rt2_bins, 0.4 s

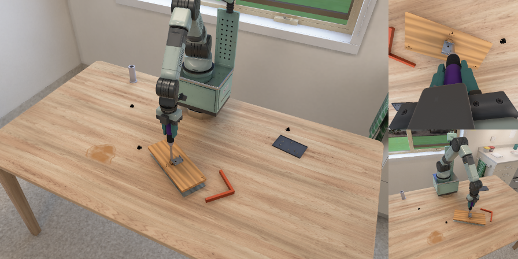R 469 68 223, 0 0 -100, -3 -100 0, 31. Camera 1369 608 1160, -68 -32 -66, -44 90 1

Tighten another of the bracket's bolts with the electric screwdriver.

0 128 128 120 128 128 128 255
